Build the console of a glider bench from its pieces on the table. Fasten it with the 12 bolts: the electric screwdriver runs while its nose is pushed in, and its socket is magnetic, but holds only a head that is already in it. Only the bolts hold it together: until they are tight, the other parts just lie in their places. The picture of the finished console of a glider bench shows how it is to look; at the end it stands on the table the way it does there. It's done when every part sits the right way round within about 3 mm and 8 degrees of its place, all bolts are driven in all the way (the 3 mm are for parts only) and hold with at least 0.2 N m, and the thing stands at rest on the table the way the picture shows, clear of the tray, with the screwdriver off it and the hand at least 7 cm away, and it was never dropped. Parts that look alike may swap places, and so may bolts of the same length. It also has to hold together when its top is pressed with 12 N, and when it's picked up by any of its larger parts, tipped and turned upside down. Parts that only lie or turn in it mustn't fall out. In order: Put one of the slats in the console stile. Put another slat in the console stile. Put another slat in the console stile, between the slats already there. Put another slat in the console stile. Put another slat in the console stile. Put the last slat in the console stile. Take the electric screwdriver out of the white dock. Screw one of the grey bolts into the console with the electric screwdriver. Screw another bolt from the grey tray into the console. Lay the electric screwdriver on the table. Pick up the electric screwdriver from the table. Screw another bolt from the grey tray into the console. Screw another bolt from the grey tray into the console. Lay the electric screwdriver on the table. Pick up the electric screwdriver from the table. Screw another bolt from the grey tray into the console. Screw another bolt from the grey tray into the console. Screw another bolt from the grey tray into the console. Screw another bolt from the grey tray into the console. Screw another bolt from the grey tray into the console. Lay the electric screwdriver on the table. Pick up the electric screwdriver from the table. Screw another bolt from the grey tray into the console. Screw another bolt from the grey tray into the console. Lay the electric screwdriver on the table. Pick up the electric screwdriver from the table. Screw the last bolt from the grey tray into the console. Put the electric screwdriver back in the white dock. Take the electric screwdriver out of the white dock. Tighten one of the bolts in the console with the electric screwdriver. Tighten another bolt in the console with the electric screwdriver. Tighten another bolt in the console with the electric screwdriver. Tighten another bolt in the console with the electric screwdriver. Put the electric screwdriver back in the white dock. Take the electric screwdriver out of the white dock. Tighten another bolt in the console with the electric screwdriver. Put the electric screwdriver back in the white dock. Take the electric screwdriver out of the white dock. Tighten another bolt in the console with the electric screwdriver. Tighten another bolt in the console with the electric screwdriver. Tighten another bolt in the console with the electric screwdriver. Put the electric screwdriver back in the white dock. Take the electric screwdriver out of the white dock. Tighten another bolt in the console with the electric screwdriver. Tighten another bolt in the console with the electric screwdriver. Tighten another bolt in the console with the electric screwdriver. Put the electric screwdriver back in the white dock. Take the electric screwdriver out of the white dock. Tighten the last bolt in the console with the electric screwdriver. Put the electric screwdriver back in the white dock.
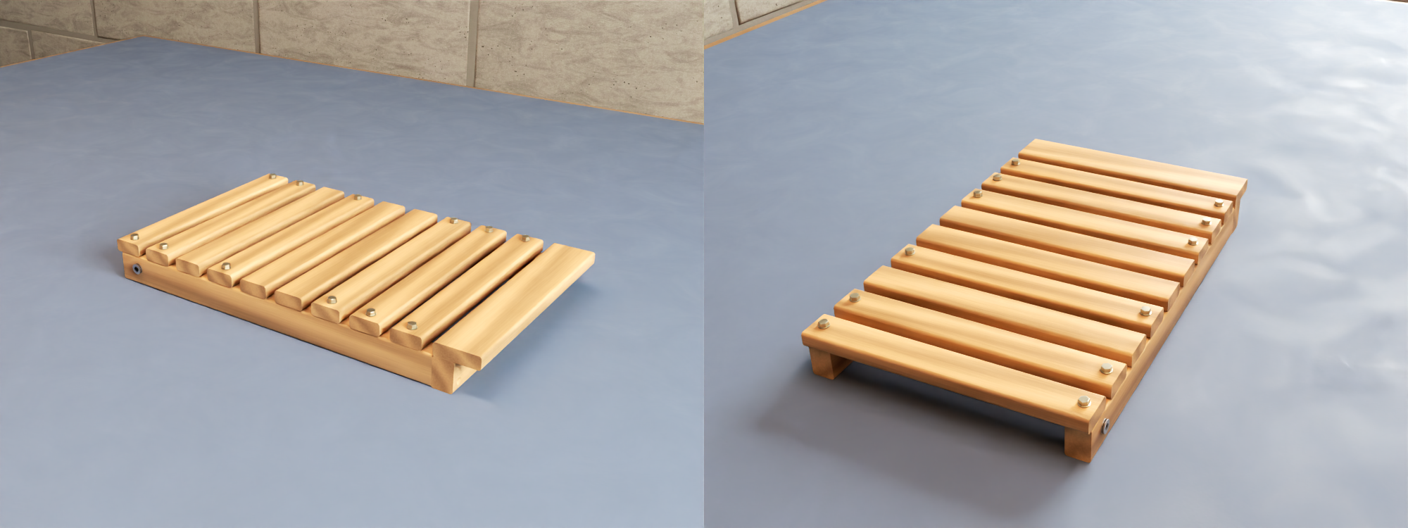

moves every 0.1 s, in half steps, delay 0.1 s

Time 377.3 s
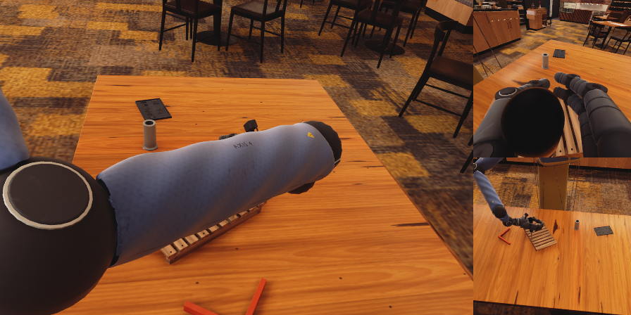C536 R505628438449539577583500555006t500485677i515513678m485513678e467556303

R484506520485500491500
R484506520485500491500
R484508520487500490500
R486508519487500490500
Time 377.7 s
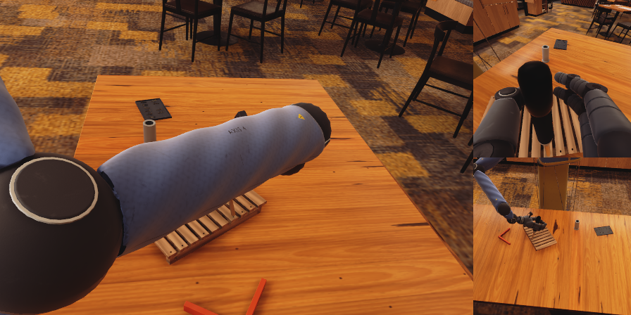C536 R502631442452549572583500555007t500484677i515513678m485513678e468555303

R486510517485500491500
R488510514485500491500
R487510514487500490500i500498499
R487512516487500490500t500501500
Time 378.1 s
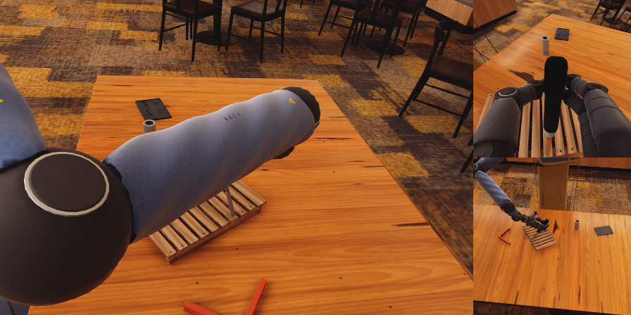C536 R500634446456560567583500555007t500484677i515515679m485513678e469556305

R487510516487500490500
R489508515487500490500i500498499
R489506511489500494500t500502499
Ri500497499
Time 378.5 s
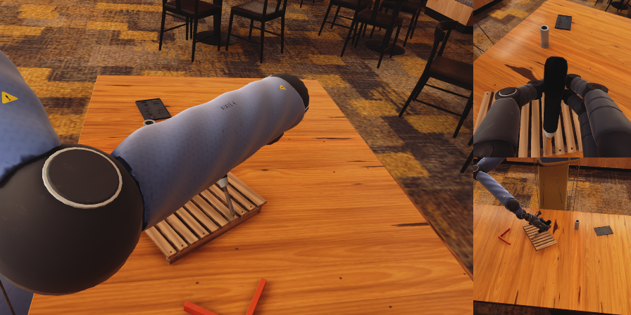C536 R497638449460569560583500555007t500484677i515514678m485513678e471557309

hold
hold
R498496501
hold
hold
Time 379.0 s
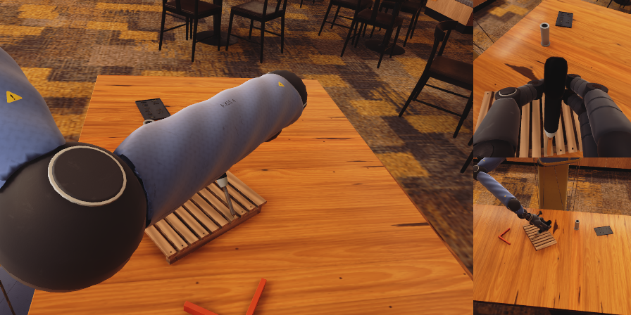C536 R497638449460570560583501555007t500485677i515514678m485513678e471557309

Ri500496498
hold
hold
Rt500502500
Ri500497499
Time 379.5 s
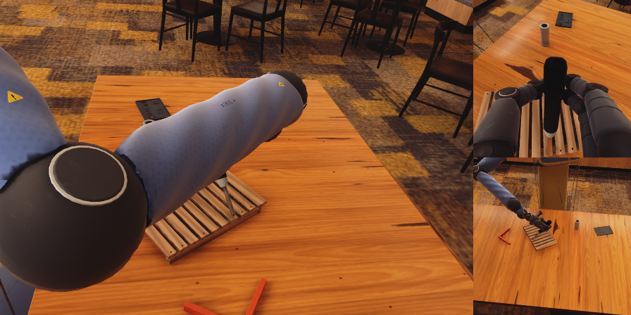C536 R497638449460570560583501555007t500484677i515513678m485513678e471557309

hold
Rt500503499
hold
hold
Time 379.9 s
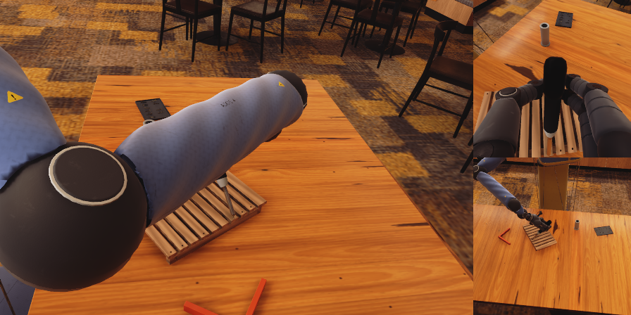C536 R497638449460570560583501555007t500485677i515514678m485513678e471557309

hold
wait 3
Rt500503498
Ri500497499
hold
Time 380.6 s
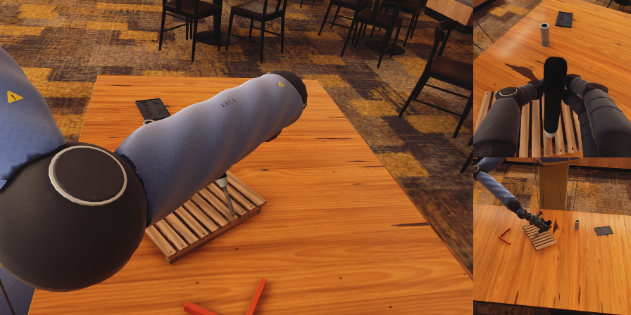C536 R497638449460570560583501555006t500485676i515514678m485513678e471557309

Ri500497500
hold
hold
Rt500502500i500496499
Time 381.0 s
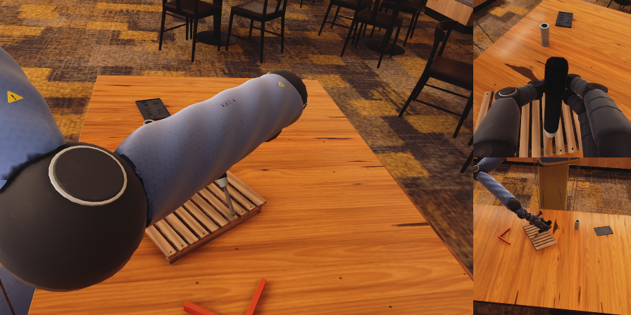C536 R497638449460570560583501555006t500486676i515514679m485513678e471557309

hold
Ri500495498
Rt500502500
hold
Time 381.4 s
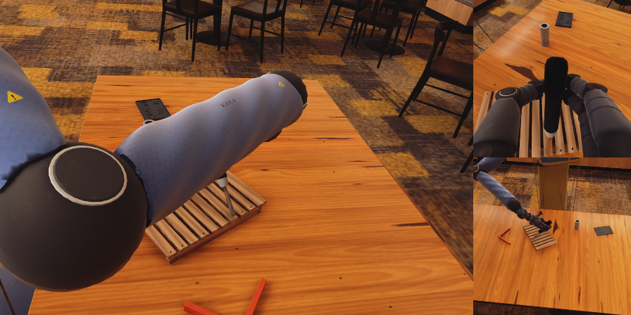C536 R497638449460570560583501555006t500485676i515514679m485513678e471557309

hold
Rt500502499
hold
Ri500495498
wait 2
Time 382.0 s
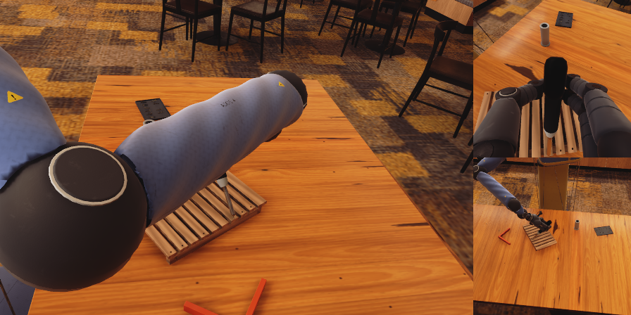C536 R497638449460570560583501555006t500485677i515514678m485513678e471557309

hold
Ri500496498
hold
hold
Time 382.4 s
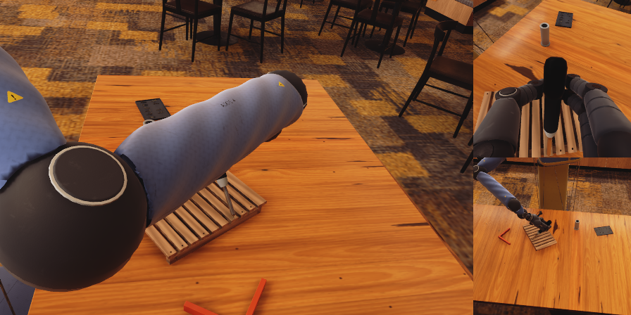C536 R497638449460570560583501555006t500485677i515513678m485513678e471557309

Ri500496498
hold
hold
hold
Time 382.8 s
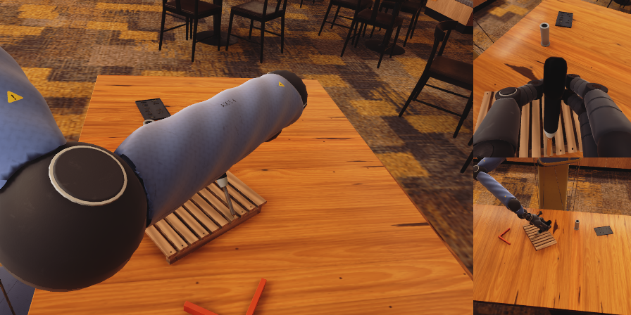C536 R497638449460570560583501555006t500485677i515513678m485513678e471557309

hold
Rt500503498
hold
hold
Ri500497499
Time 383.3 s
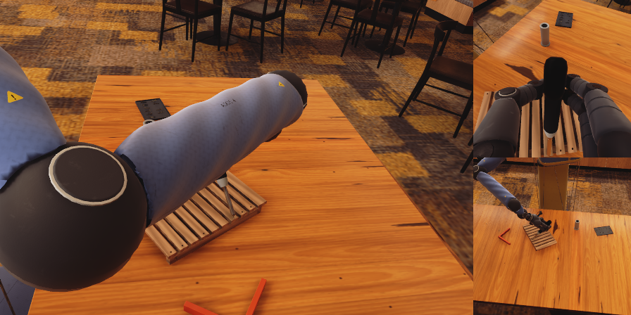C536 R497638449460570560583501555006t500485676i515513678m485513678e471557309

hold
Rt500501500i500498500m500499500
Rt500503499i500497499m500497499
Rt500504499i500496499m500496499
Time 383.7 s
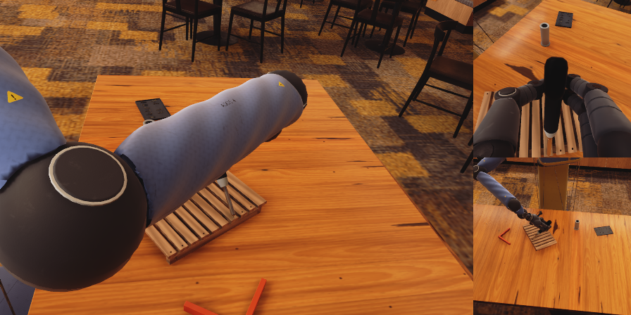C536 R497638449460570560583501555006t500485676i515514678m485513678e471557309

hold
Rt500503499
Ri500497499m500499500
Rt500501500
Ri500498499m500501500
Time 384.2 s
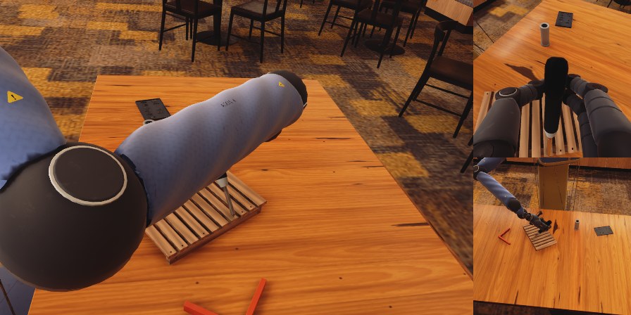C536 R497638449460570560583501555004t500486676i515514678m485512678e471557309

R499500498t500499500
R501506493499500498500
R503512488i500498499
R505514487t500502499m500499500
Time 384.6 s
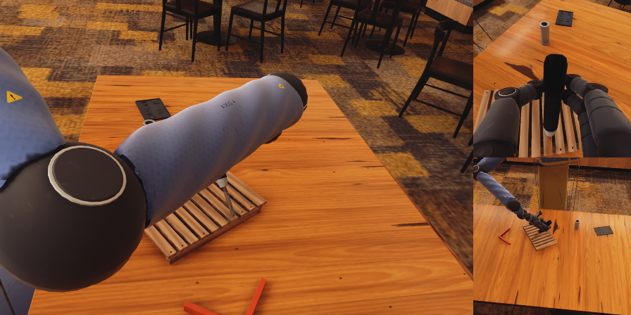C536 R498639449460570559583500555006t500484676i515514678m485512678e471557309

R507514486499500498500t500504499i500497499m500498500
R507514486t500505498m500498499
R504516490497500497500t500504499i500496499m500498499
R502518495491500495500i500497499
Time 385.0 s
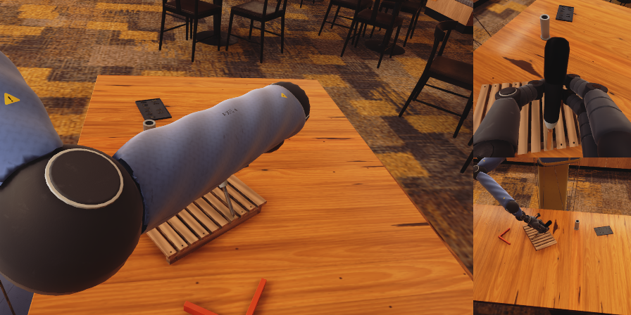C536 R500643446461571559583500555004t500486676i515513678m485512678e471557309

R498516501488500492500t500501500i500498500
R492514508487500490500i500499500m500499500
R489514511485500489500t500499500i500501500m500500501
R492514512483500490500
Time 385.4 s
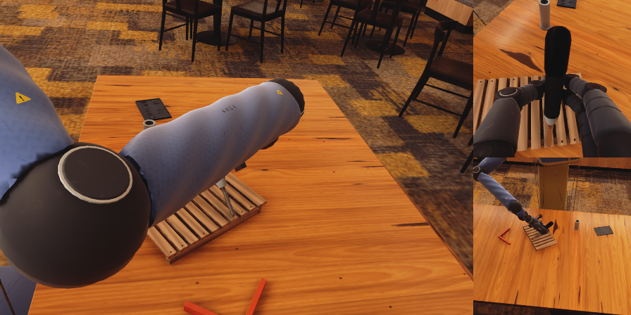C536 R499648446466579551583500555003t500486676i515512678m485512678e472558312

R491514510484500487500
R491516510484500487500m500500499
R491516508483500490500
R493514509483500490500
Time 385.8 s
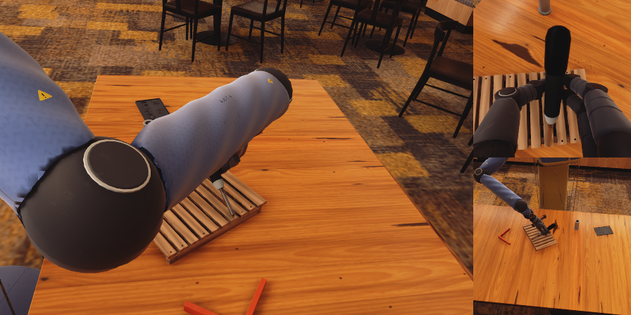C536 R498652448472586542583500555006t500485676i515514678m485513678e474559316

R493514509484500487500m500499500
R491516508484500487500i500498499m500498499e515502531
R493516509485500489500t500502499i500497499m500497499
R492514508485500491500
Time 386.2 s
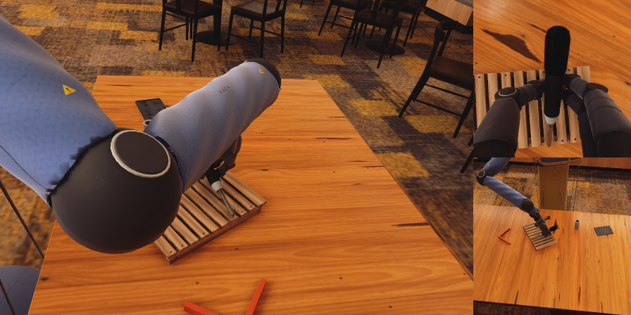C536 R497658450480593530583500555006t500485676i515513678m485512678e478561324

R492508508488500492500
R497500503
hold
hold
